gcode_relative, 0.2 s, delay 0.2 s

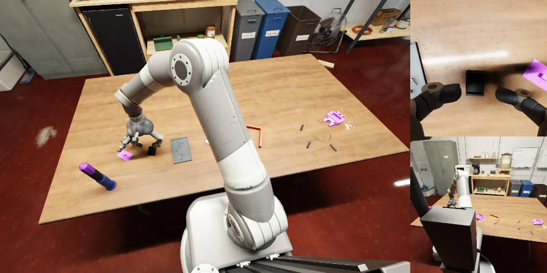R 489 341 65, -20 3 -98, 17 99 0, 47, tips 0 -36 158, 30 124 157, 0 34 160, -30 124 157. Base. Camera 10 143 778, 56 -11 -82, -19 -98 0

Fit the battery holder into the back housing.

G91 G1 X2.7 Y-3.2 Z-18.0 A-0.2 B-4.9 C0.0 S46.9
